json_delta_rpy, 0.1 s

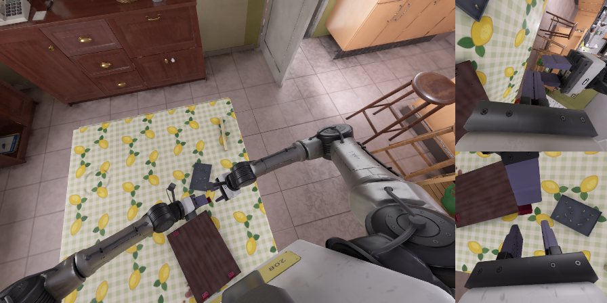R 301 -29 170, 1 65 -76, 100 -1 0, 36. L 307 35 175, -1 -81 -59, -1 -59 81, 0. Base. Camera 209 -27 872, 32 -17 -93, -48 -88 0

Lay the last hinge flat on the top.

{"right": {"position": {"x": 7.2, "y": -8.0, "z": 2.3}, "rotation": {"roll": -1.3, "pitch": 0.1, "yaw": -3.1}}, "left": {"position": {"x": -2.4, "y": 5.0, "z": -1.6}, "rotation": {"roll": 2.0, "pitch": -0.2, "yaw": -3.4}}}
